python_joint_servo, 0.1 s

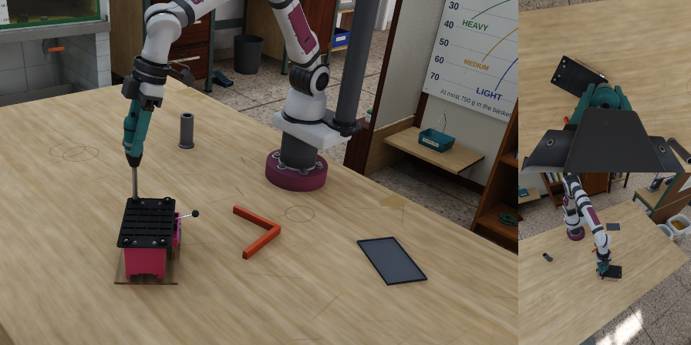R joints 0 28 84 -21 62 -2, 502 -15 228, 26 -6 -96, -22 -97 0, 36. Camera 973 785 699, -63 -60 -49, -72 68 9
arm.servo_j([-0.001, 0.490, 1.467, -0.368, 1.078, -0.027])
arm.gripper.move(0.036)

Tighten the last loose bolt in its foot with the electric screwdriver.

arm.servo_j([-0.001, 0.495, 1.470, -0.367, 1.073, -0.026])
arm.gripper.move(0.001)
